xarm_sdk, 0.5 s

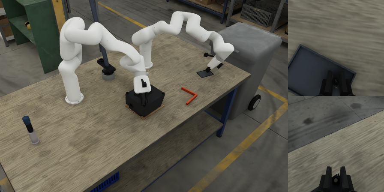R 517 -81 149, 65 -36 -67, -49 -87 -1, 14. L 466 649 32, -44 -7 -90, -16 99 1, 11. Camera 1377 -847 1172, -57 50 -65, 66 75 1
right.set_servo_cartesian([516.5, -81.1, 148.5, -179.1, -48.2, -30.0])
right.set_gripper_position(135)
left.set_servo_cartesian([466.4, 649.3, 32.2, 179.6, -26.5, -170.5])
left.set_gripper_position(106)

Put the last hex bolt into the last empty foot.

left.set_servo_cartesian([459.2, 647.8, 32.3, 179.6, -26.5, -170.5])
left.set_gripper_position(108)
